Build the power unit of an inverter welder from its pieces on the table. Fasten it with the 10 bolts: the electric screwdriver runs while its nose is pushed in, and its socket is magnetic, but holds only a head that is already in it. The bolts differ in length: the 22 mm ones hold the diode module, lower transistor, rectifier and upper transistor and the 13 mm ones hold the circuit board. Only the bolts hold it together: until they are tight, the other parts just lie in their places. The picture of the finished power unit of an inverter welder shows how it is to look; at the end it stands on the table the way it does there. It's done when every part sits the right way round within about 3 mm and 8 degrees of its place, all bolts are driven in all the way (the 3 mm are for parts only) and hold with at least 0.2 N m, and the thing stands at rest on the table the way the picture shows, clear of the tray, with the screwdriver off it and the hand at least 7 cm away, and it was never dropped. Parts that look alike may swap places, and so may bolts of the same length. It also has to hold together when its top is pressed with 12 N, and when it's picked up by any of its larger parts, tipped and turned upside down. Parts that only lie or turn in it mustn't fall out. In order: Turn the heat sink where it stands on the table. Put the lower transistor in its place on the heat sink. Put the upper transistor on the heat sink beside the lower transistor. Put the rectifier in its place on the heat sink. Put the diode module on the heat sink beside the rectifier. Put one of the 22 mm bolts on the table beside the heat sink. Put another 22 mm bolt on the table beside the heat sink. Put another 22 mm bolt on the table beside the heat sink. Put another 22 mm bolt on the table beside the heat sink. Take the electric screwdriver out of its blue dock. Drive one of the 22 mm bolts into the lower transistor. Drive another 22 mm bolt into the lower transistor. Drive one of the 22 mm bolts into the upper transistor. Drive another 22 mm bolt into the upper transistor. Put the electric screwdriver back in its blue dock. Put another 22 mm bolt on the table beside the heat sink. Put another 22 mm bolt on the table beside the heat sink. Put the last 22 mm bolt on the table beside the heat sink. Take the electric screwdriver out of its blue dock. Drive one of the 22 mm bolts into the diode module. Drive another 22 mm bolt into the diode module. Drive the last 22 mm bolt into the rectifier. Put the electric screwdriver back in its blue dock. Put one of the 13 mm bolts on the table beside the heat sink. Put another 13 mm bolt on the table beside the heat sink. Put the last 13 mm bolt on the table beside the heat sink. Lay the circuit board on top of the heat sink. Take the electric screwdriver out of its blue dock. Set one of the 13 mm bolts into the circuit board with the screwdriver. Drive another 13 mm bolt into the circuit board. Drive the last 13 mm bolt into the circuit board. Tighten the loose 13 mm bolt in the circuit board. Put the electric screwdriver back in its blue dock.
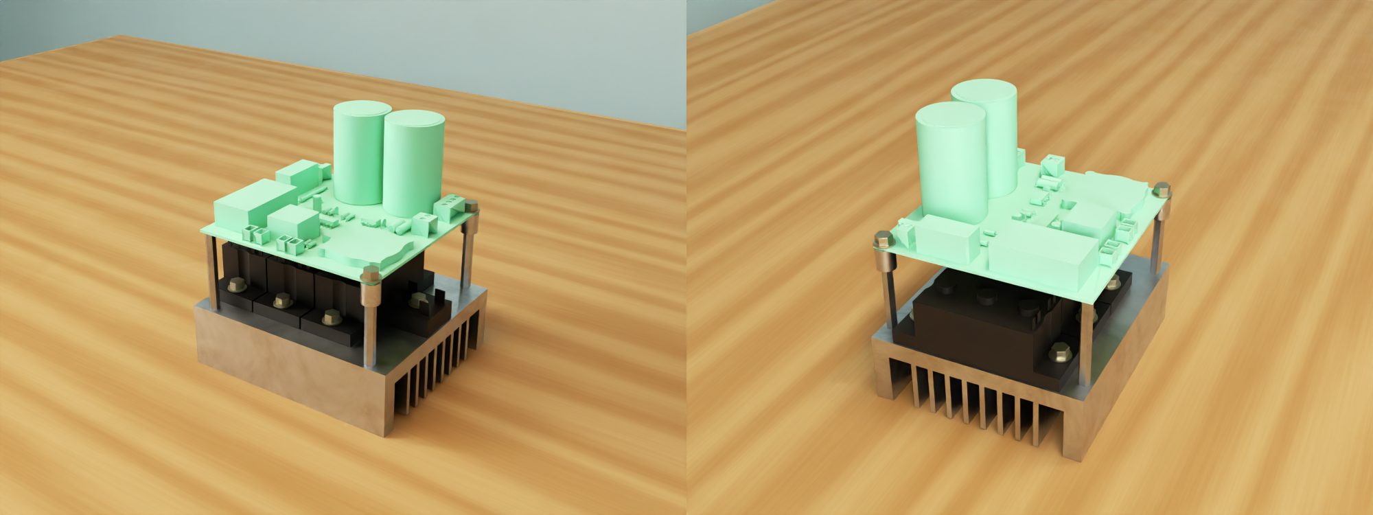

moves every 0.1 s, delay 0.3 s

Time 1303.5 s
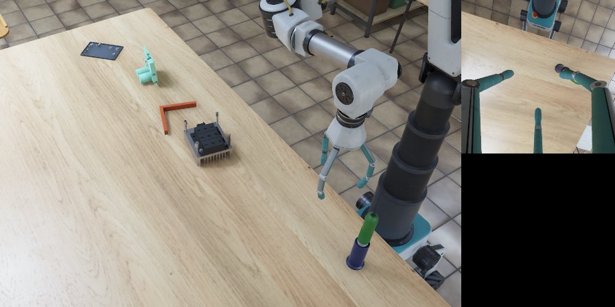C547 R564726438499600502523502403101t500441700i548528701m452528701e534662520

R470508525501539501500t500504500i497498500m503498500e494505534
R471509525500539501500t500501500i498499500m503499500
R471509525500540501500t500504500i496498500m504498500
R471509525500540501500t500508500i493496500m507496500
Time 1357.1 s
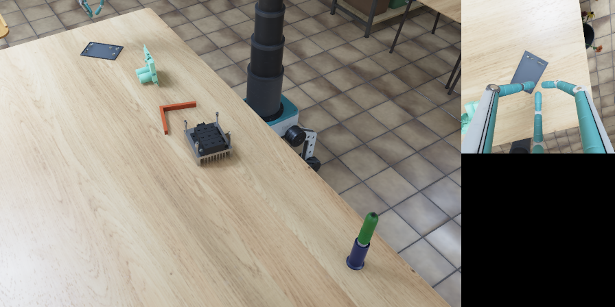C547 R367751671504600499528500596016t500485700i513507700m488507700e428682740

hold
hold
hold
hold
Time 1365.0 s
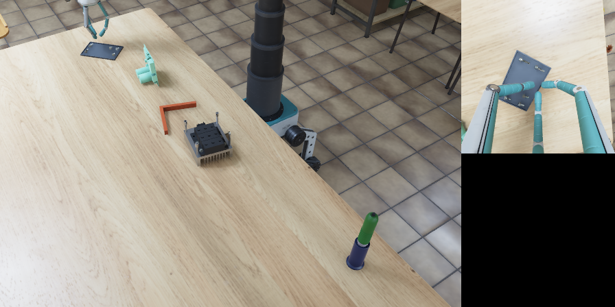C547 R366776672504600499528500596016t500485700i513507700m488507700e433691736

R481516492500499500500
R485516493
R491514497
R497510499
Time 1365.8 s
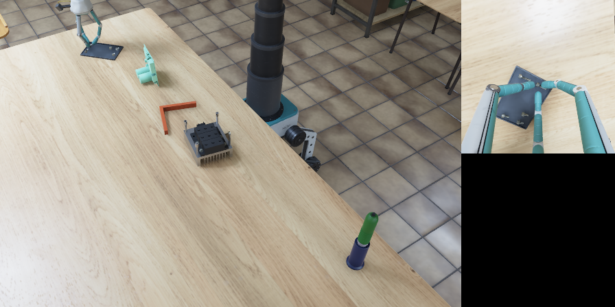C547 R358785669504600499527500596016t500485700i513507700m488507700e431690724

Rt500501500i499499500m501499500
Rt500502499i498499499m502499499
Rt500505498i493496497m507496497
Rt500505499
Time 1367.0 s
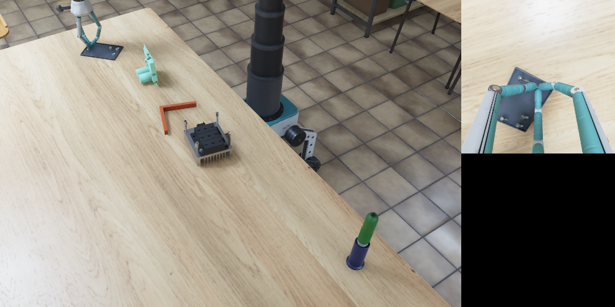C547 R358786669503600499527500596003t500490698i506504698m494504698e431690723

R505500500
hold
R503500499
R502501499
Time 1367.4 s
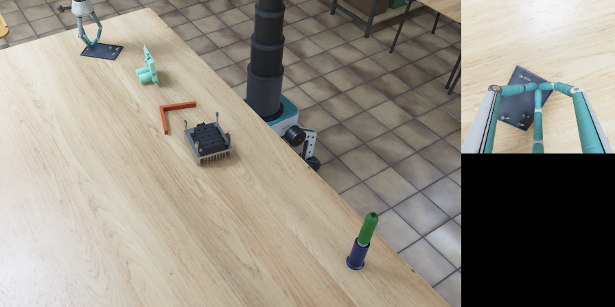C547 R359786669503600499527500596003t500490698i507504698m494503698e432691724

R502502499
R501503500t500501500i499499500m501499500
R501503500t500501500i501500500m499500500
R501503501t500499500m499500500
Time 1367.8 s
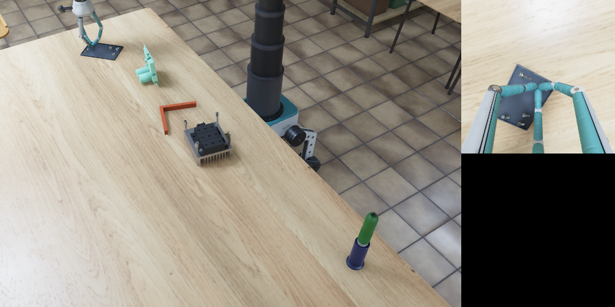C547 R360786669503600499527500596003t500490698i506504698m494503698e432691724

Ri502501500m498500500
Rt500499500
Rt500499500i501500500m499500500
hold
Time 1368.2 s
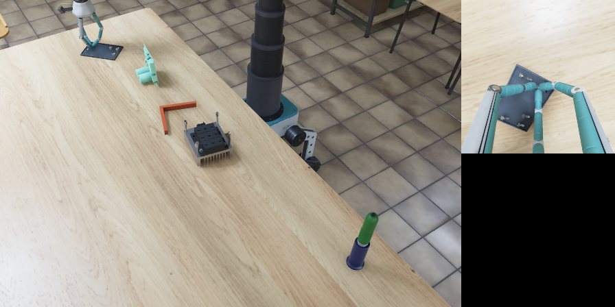C547 R360787669503600499527500596006t500489699i508505698m493505698e432691723

Rt500499500
hold
hold
Rt500498500
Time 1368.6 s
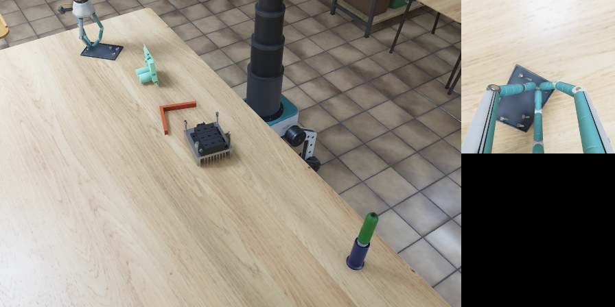C547 R360787669503600499527500596008t500488698i509505698m492505698e432691723

hold
R501500499t500499501i501500501m499500501
Rt500501502i500500502
Ri499499501m501499501
R501501500t500503501i498499501m501499501
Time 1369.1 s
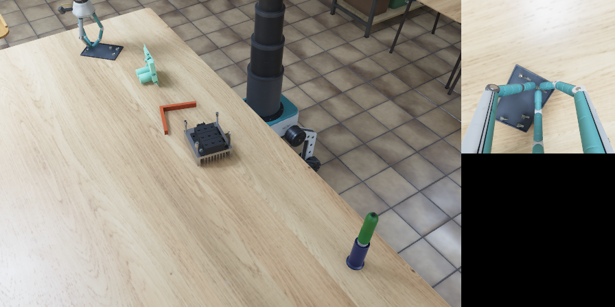C547 R360787669503600499527500596009t500487698i509505698m492505698e432691723

Rt500502499i497497499m503498499
R502502501t500504498i495496498m505497498
Rt500505498i494496497m507496497
Ri494497498m506497498
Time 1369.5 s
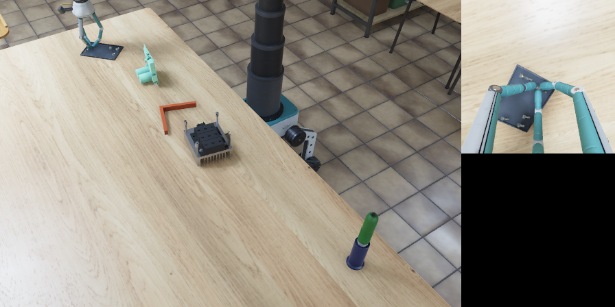C547 R360787668503600499527500596008t500489700i508506700m492505699e432691723

hold
hold
hold
hold
hold
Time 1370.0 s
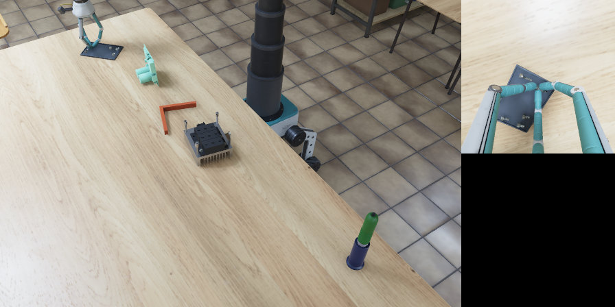C547 R359787669503600499527500596006t500490699i507505699m493504699e432691723

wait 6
Rt500503499i497498499m503498499
Rt500501500i499500500m501500500
Rt500499500i501500500m499500500
Rt500498500i502501500m498501500
Rt500498500
hold
hold
Rt500498501i502501501m498501501
Rt500500501i499499500m501500500
Rt500502500i496498499m504498499
hold
Rt500503499i496497499m504497499
hold
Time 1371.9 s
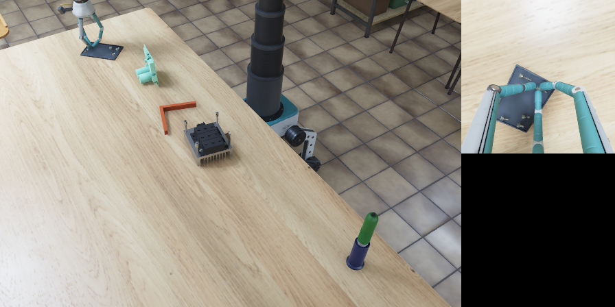C547 R360787669503600499527500596008t500489699i508505698m492505698e432691723

hold
hold
hold
hold
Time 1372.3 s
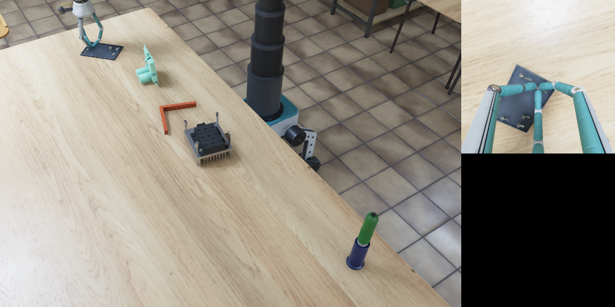C547 R360787669503600499527500596006t500489698i508505698m493504698e432691723

hold
hold
hold
hold
hold
hold
hold
hold
hold
hold
Rm503497499
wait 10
R501500500
R501497500
R502492500
R503485499500499500500
R506476498500497501500
R511470496500493501500
R520467491500488501500e497494521
R529466487500482501500
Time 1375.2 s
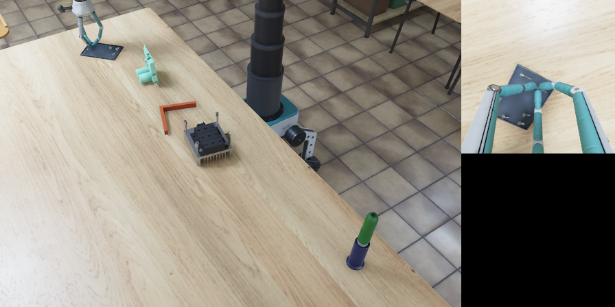C547 R360785669503600499526500596006t500489698i508504699m493504699e432691724

R539468482500476502500
R546469479500471503500
R551470476500468503500
R553471474500466503500e500495515
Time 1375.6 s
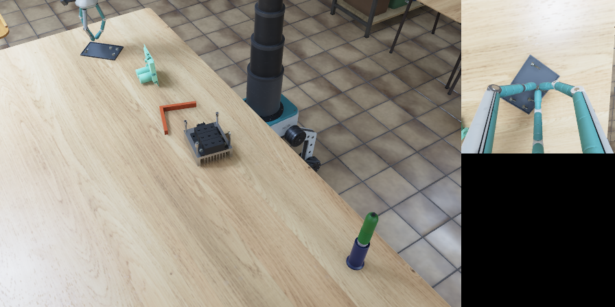C547 R366774665501600499512501599006t500489698i508504699m493504699e431690732

R554472474500466503500
R555472474501465503500
R555473475501465503500
R556474474502465503500
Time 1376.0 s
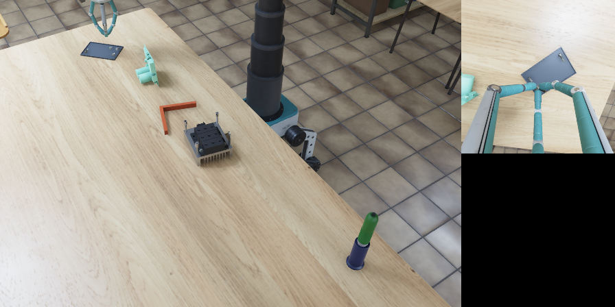C547 R382765657497600499475500597006t500489698i508504699m493504699e432689739

R556477473502465504500
R557481473502464504500e496497490
R557485473502464505500
R558490472503463505500
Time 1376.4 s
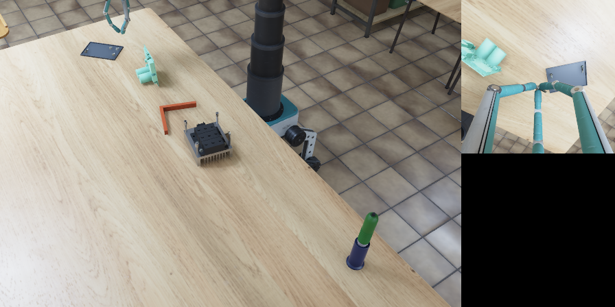C547 R401756649493600499439497579006t500489698i507504699m493504699e432688740

R559494471504463505500
R558497471504463505500
R559498471504463505500e499503470
R559498472505463505500
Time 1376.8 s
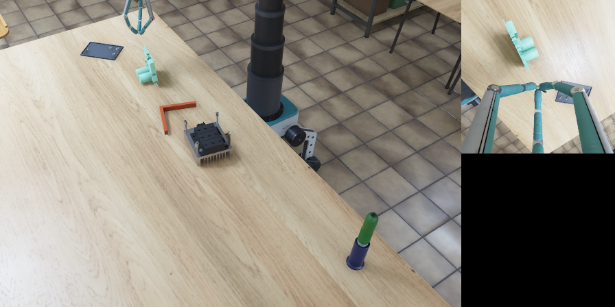C547 R419752639488599498412491546006t500489698i507504699m493504699e431688735

R557498473505463506500i497497499
R554499475505466505500
R546499478504471505500
R537499483503477504500
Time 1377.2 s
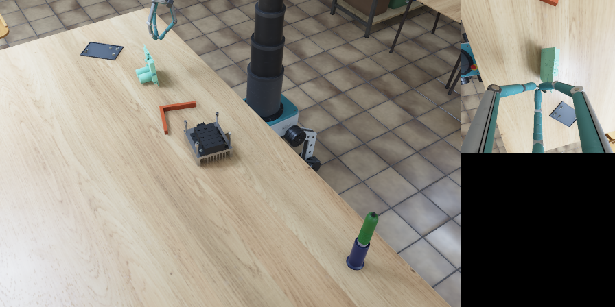C547 R438751630483599497402483504006t500489698i507504699m493504699e431690725

R526499488502484502500
R516498493501490501500
Re499496495
R504499499
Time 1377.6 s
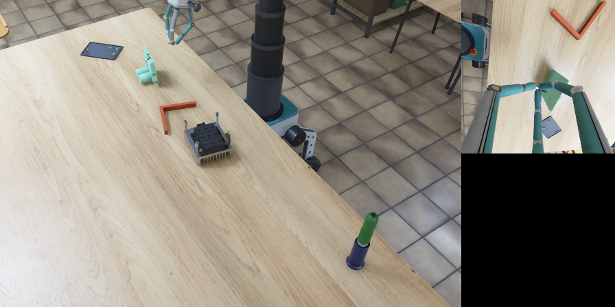C547 R452751623479598495407478472006t500489699i508504699m493504699e432691713

hold
hold
hold
Ri497497498
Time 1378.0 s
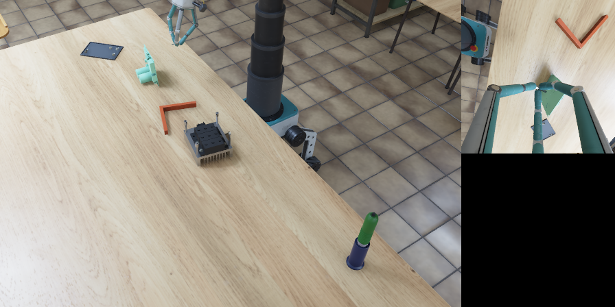C547 R455751622479598494409478466006t500489699i508504699m493504699e432691710

R501499499500500501500 B500503500
B500511500
B500521500
B500532500
B500541500
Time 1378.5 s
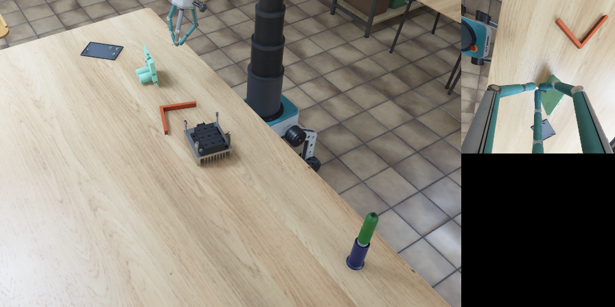C547 R455751621479598494409478466006t500489699i507504698m493504699e432691710

B499549500
B499555500
R501499502 B500559500
B500562500
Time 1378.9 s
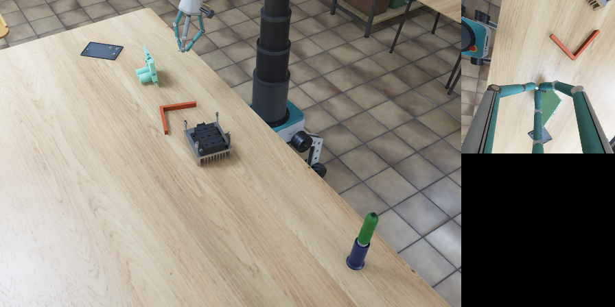C547 R463751609478597494409478466006t500489699i507504698m493504699e440691696

B499565500
B499567500
B500568500
B500567500
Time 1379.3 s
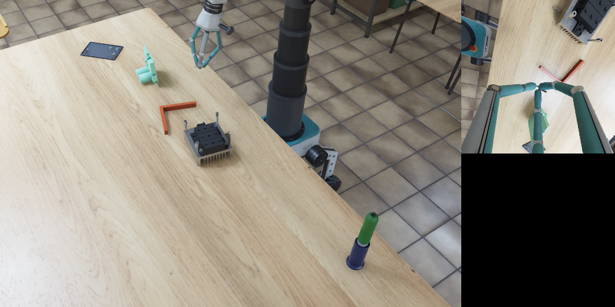C547 R478751585478597495409477466006t500489699i508504698m493504699e454691677

B500565500
B499560500
B499553500
R499499504500500500500 B500544500
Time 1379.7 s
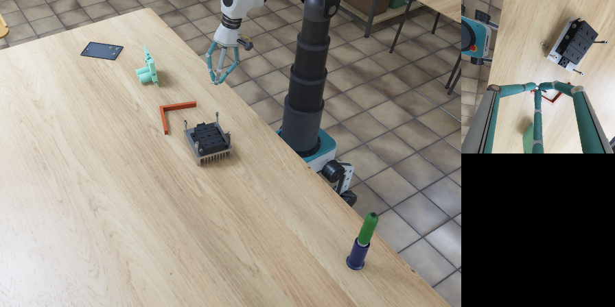C547 R493751562478597494409478466006t500489699i508504698m493504699e469691653

B500535500
B500526500
B500517500
B500509500
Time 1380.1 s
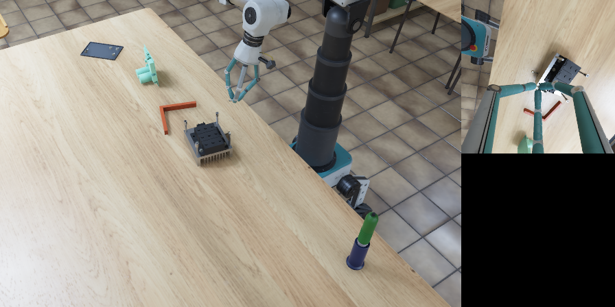C547 R507751542477597495409477465006t500489699i508504698m493504699e482691634

hold
hold
hold
hold
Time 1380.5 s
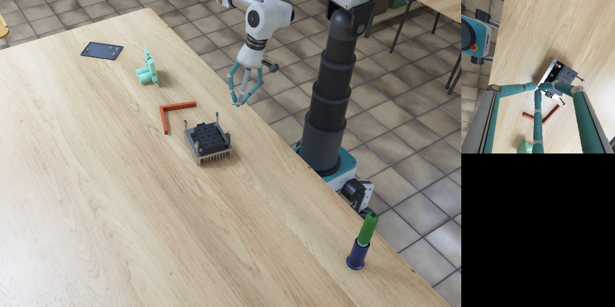C547 R509751539478597495409478466006t500489699i508504698m493504699e486690628

hold
Rm503497498
hold
hold
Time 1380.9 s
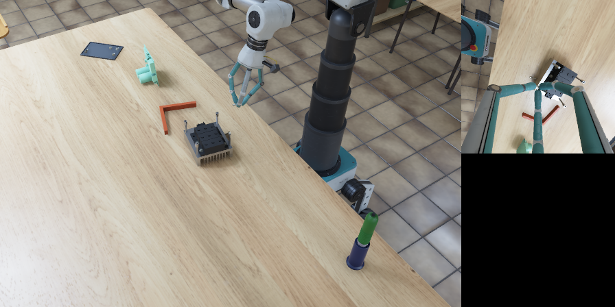C547 R510751538478597495409478466006t500489699i508504698m493504699e487691626

hold
hold
hold
hold
